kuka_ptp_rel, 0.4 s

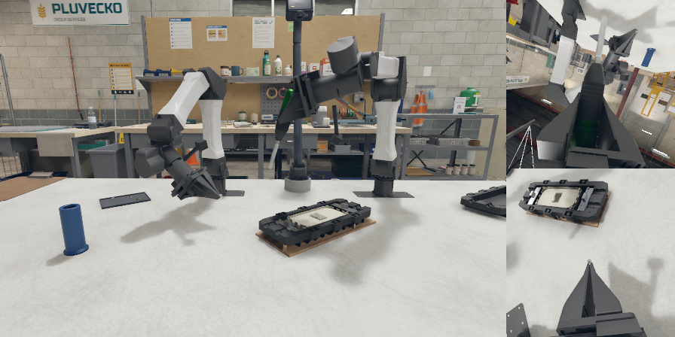R joints -25 1 131 55 47 90, 325 -258 82, 20 67 -72, 90 -41 -13, 2. L joints 40 9 84 35 26 -27, 287 -80 279, -31 -91 -27, 95 -29 -12, 35. Camera 1019 -143 312, -97 -3 -22, -3 100 0

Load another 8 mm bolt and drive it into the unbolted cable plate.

R: PTP_REL {A1 13.29, A2 -2.55, A3 5.74, A4 -0.52, A5 -9.80, A6 0.01}
R: GRIP(0.0)
L: GRIP(24.7)
